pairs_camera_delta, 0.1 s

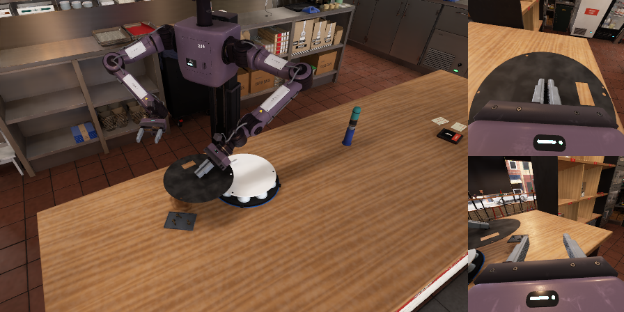R -377 -72 1270, -7 71 -70, -100 -5 5, 70. L -136 67 1135, -72 69 -9, -58 -53 62, 7. Base. Camera 928, 0 -77 -64

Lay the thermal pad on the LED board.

R: position x=+1 y=-1 z=+0 | L: position x=+1 y=-1 z=+0 grip=-7 | base forward=-52 left=+30 turn_left=+0.0
